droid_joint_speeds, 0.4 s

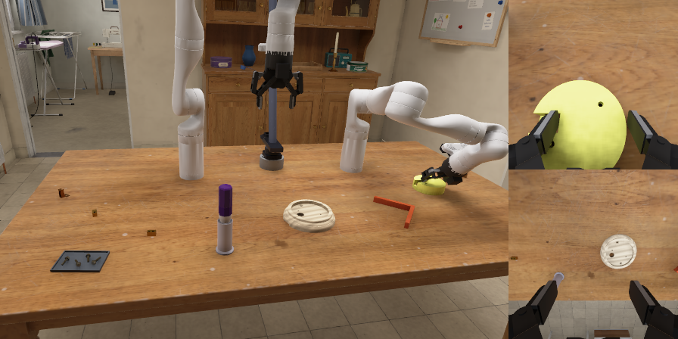R joints 20 11 -21 88 4 82 139, 363 -97 346, 0 0 -100, 0 100 0, 85. L joints 13 77 72 100 -33 77 -105, 282 560 43, -70 6 -71, 9 100 0, 82. Camera 1357 -371 578, -90 20 -39, 20 98 4

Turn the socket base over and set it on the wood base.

[0.00, 0.00, 0.00, 0.00, 0.00, 0.00, 0.00, 0.00, 0.01, -0.02, 0.01, 0.01, 0.01, 0.00, 0.01, 0.22]
